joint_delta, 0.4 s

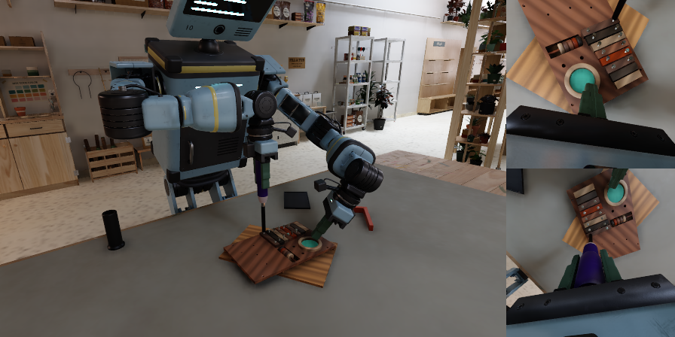R joints 105 20 -90 106 -96 89 7, 422 -30 193, 1 1 -100, 98 -19 1, 35. L joints 79 12 -63 50 86 -89 -101, 533 72 44, -34 -41 -84, -76 64 0, 0. Torso joints 456. Base. Camera 1022 -445 472, -80 51 -31, 55 83 -3

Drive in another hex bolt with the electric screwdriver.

R497498497495497498498486 L497497496492495504496501 B500500500
